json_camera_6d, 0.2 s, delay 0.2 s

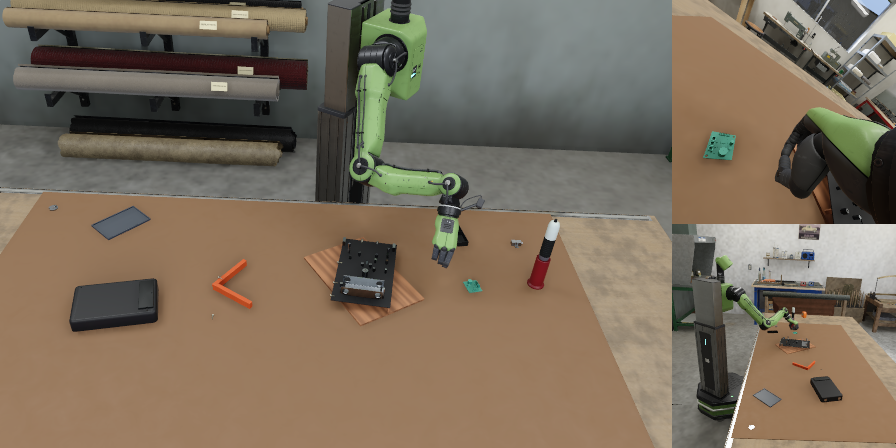R 303 115 1752, -8 83 55, -23 53 -82, 0, tips 18 39 106, 19 52 108, 6 44 67, -10 42 59. Base. Camera 1953, 4 -80 -60
{"arm": {"position": [0.303, 0.115, 1.752], "rotation": [0.971, 0.188, -0.147, -0.226, 0.528, -0.819], "gripper": 0.000, "thumb": [0.018, 0.039, 0.106], "index": [0.019, 0.052, 0.108], "middle": [0.006, 0.044, 0.067], "ring": [-0.010, 0.042, 0.059]}, "base": [0.000, 0.000, 0.000]}

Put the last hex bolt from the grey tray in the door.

{"arm": {"position": [0.307, 0.062, 1.711], "rotation": [0.970, 0.193, -0.147, -0.228, 0.518, -0.825], "gripper": 0.000, "thumb": [0.018, 0.042, 0.104], "index": [0.020, 0.048, 0.105], "middle": [0.006, 0.044, 0.067], "ring": [-0.010, 0.041, 0.060]}, "base": [0.000, 0.000, 0.000]}
